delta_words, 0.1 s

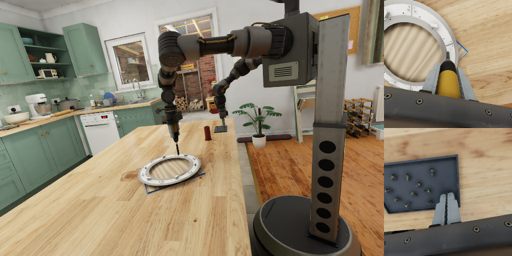R 195 425 1424, 5 100 0, 7 0 100, 2. L -136 293 947, -1 100 -1, 64 1 77, 30. Base. Camera 440, -4 28 96, 99 15 0

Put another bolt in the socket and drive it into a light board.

R up 3 tipaway 0 close 2 L right 1 up 1 away 1 tipaway 0 close 29
